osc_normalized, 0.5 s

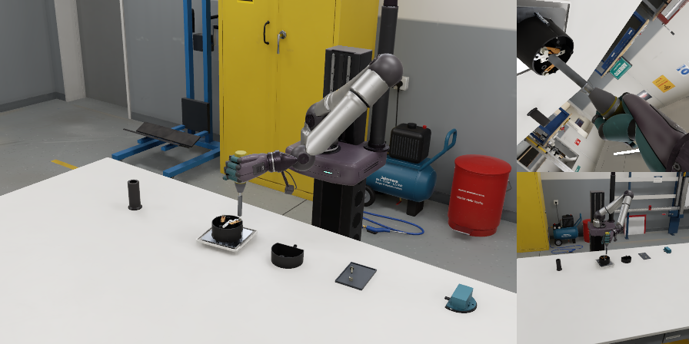R 489 -81 221, 6 -100 -6, 99 6 -15, 0, tips 36 64 103, 19 35 73, 5 33 73, -9 29 69, -20 28 68. Base. Camera 1727 956 880, -74 -55 -38, -60 80 1

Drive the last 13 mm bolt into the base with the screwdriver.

[-0.001, 0.000, 0.249, 0.000, 0.000, 0.000, 1.00, 0.000, 0.000, 0.000, 0.000, 0.000, 0.000, 0.007, 0.000, 0.000, 0.000, 0.000, 0.000, 0.000, 0.000, 0.000, 0.000, 0.000, 0.000]
